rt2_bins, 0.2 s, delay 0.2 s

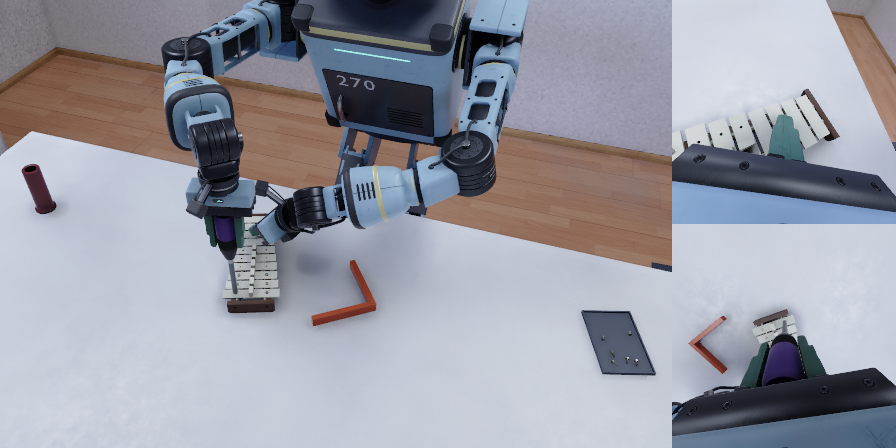R 650 -124 181, 5 0 -100, 26 -96 1, 38. L 475 -160 45, -19 -73 -66, -97 25 0, 0. Base. Camera 1372 341 965, -70 -25 -67, -33 94 0

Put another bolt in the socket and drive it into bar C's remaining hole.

0 128 128 125 128 128 128 252 128 128 128 128 128 128 255 128 128 128
